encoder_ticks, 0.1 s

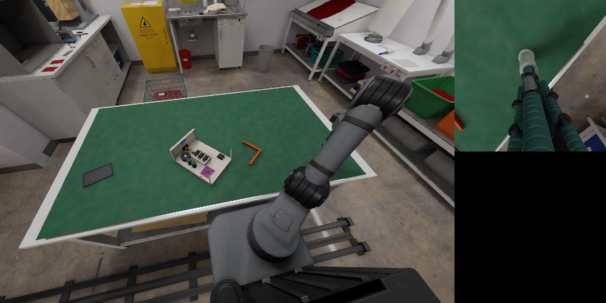R joints 56 1 32 92 -18 65 -58, 367 -457 151, 0 0 -100, -28 -96 0, 30. Torso joints 707. Base. Camera 12 152 773, 58 -13 -80, -22 -98 0
2680,2056,2411,3100,1842,2789,1391,30,707,0,0,2048

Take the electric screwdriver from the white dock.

2682,2051,2384,3051,1811,2882,1363,0,707,0,0,2048
